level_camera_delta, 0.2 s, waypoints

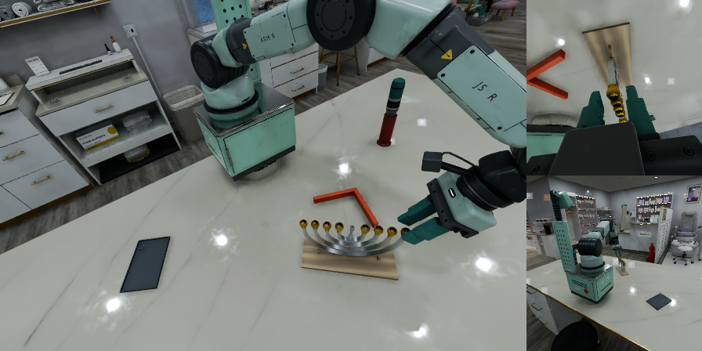R 222 427 261, -51 86 10, -20 0 -98, 31. Camera 1330, -10 68 72, 99 15 0

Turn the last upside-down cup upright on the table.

R511477509499498494500
